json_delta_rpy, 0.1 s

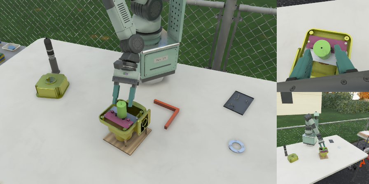R 287 354 187, 41 51 -75, 78 -62 1, 50. Camera 514 995 810, -32 -69 -65, -91 42 0

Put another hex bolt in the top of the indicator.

{"arm": {"position": {"x": -5.7, "y": -2.8, "z": 10.9}, "rotation": {"roll": 0.0, "pitch": 0.3, "yaw": 1.8}, "grip": 0.57}}
